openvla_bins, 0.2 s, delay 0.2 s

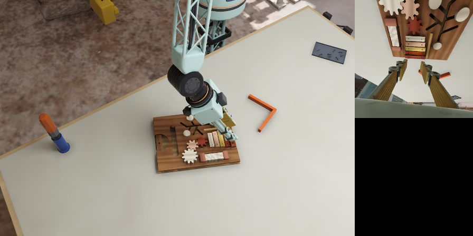R 200 43 1179, 52 47 71, -2 -83 56, 50. Base. Camera 1103, -1 -55 -83

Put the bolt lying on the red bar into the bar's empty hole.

125 124 131 130 152 112 73 128 128 128
